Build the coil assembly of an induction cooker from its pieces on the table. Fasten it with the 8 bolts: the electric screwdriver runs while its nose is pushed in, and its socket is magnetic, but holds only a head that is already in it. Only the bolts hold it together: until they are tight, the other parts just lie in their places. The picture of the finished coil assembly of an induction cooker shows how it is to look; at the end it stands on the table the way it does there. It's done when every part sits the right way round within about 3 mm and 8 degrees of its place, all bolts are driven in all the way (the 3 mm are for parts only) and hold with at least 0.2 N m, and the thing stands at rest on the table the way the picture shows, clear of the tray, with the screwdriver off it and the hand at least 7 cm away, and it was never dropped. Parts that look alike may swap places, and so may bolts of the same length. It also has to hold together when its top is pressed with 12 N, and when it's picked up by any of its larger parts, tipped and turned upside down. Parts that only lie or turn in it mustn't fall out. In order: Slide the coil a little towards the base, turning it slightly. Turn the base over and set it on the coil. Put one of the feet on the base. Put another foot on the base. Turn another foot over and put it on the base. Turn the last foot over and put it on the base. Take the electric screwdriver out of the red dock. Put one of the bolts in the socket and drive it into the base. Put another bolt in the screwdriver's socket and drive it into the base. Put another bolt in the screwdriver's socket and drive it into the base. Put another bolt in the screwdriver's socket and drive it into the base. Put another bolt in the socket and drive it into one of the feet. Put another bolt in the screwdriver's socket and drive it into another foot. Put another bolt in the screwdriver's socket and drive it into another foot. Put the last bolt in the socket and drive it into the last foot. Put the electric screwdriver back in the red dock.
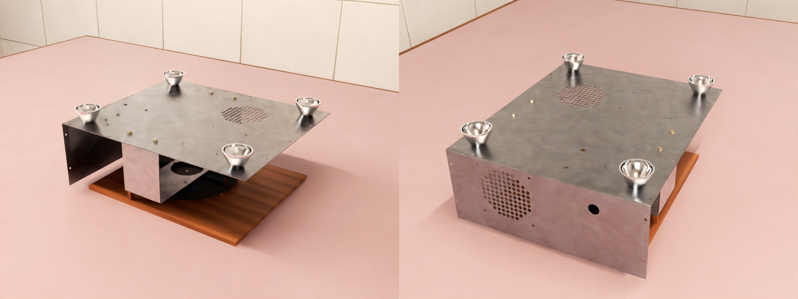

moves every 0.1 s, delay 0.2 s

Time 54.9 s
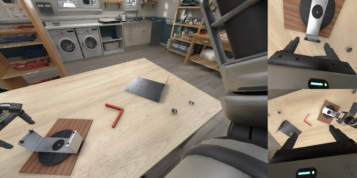C540 R459496315500600500414500448110e523475308 L384597298506600499496500400086e379520230 E469540

hold
hold
hold
hold
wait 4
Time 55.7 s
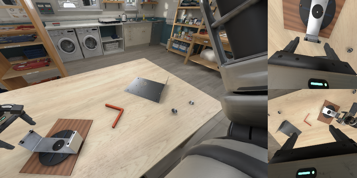C540 R459496315500600500414500449110e523475309 L384597298506600499496500400086e379520230 E469540

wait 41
L500503500
L501508500
L501515499
L501521499
L500522499
L500520499
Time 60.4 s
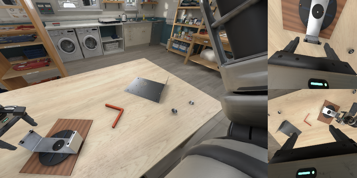C540 R459496315500600500414500449110e523475309 L384601298506600499496500400086e379522231 E469540

L501515500
L501510500
hold
L500501500
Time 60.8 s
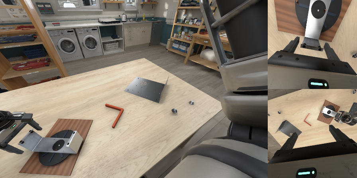C540 R459496315500600500414500449110e523475309 L385609298506600499496500400086e380526232 E469540

L500500500501500501460
L500500500501500500460
L500500500500500500460
L500500500500500500490
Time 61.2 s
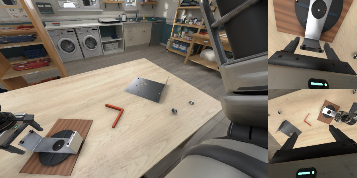C540 R459496315500600500414500449110e523475309 L385611298505600500496500400072e380526232 E469540

L500500500500500500490
L500500500500500500490
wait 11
L502500500500499500500
L504500500500497500500
L507500499500494500500
L509500497500492500500
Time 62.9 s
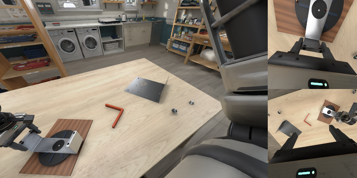C540 R459496315500600500414500449110e523475309 L385611298505600500497500400062e380526232 E469540

L512500496500488500500
L515499496500485500500
L517499496500483499500e501493499
Re498503498 L517499496500483499500
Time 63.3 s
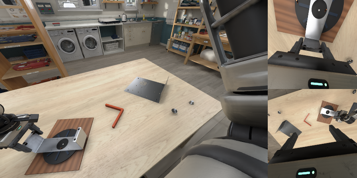C540 R459496315500600500414500449110e523475309 L390611297505600501510500401062e379525231 E469540

L518499495500484499500
L516499495500485499500
L513500496500487499500
L510500497500490499500
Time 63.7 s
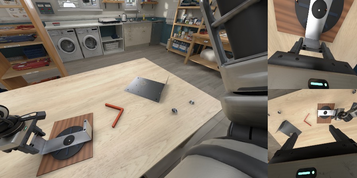C540 R459495315500600500414500449110e522474308 L397610295504600502534500406062e380521231 E469540

L507500498500493499500
L505500499500496499524
hold
L501500500500499500500
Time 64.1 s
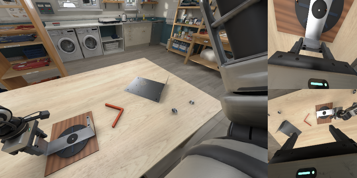C540 R459495315500600500414500449110e522474308 L401610293504600502545500411064e380521231 E469540

hold
hold
hold
hold
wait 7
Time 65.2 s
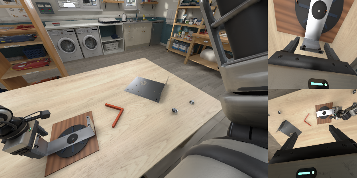C540 R459495315500600500414500449110e522474308 L401610293504600502546500411086e380521231 E469540

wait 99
L499498499
L499494499
L500488499
R500500500500500500460 L500482500
R502502502500500500460 L500476500
R505505504500501500460e508499503 L499472500
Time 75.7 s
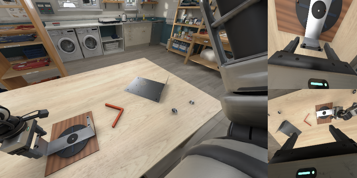C540 R459495315500600500414500449110e522474308 L401607293504600502546500411086e380519230 E469540

R511511509500502500464e518497505 L500473499
R518518515499503500500e528497506 L500475498
R525525521499504501500 L499479496
R530529525499506501500e538508515 L498482495
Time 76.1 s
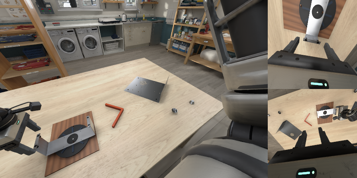C540 R462498317500600500414500450033e526474309 L401596293504600503546500411086e379515227 E469540

R532530528499507500500 L499484495
R533530529499507500500 L498485495
R534530529498507500500 L498487494499501501500
R535530528498508500500e535516511 L499489494
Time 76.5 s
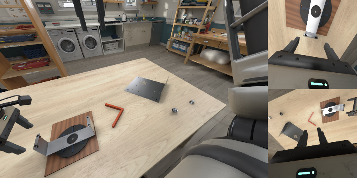C540 R474509327499600499410499457033e542477315 L400587291504600503546500411086e379511223 E469540

R534530527499508501500 L499490492
R533529527499509501500 L498490491
R533529527498509500500 L497490492
R533529528498509500500e525518504 L497490492
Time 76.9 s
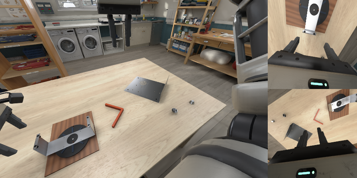C540 R489523340498600496405497468033e557485321 L400582288503600502546500411086e379510220 E469540

R533529528499510500500 L498490491500501501500
R534529527499510500500 L498490491
R533530527498510500500 L497491491
R533531527498511499500 L497491490
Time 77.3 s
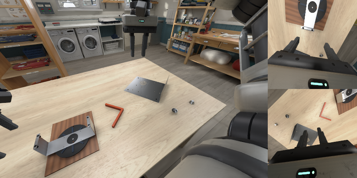C540 R503536352497600494402496482033e569493323 L399577284503600502545500411086e378509215 E469540

R532531527498511499500 L497492490499501500500
R532532527498511500500 L497491490499501501500
R532533527498511500500 L497491489
R532532526498511500500 L497492488
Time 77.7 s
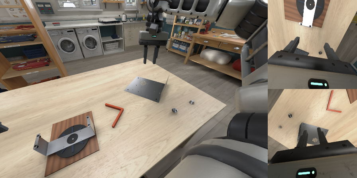C540 R518549364496600491400496498033e577502325 L397573280503600502544500410086e378508210 E469540

R531532526498511500500 L497492488
R532534527498511499500 L497491489499501501500
R532536526498511499500 L496490488
R532536525498511499500 L496490487
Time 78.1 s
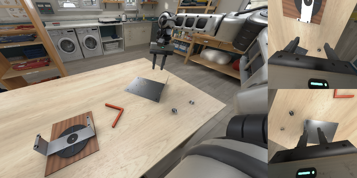C540 R532564375494599488401496515033e580510326 L396570275502600501544500410086e378509205 E469540

R529537524498511499500 L496490485
R526537523498511499500 L496489483500501500500
R522536519499510499500 L495488484
R519534515499509499500 L496488486499500501500
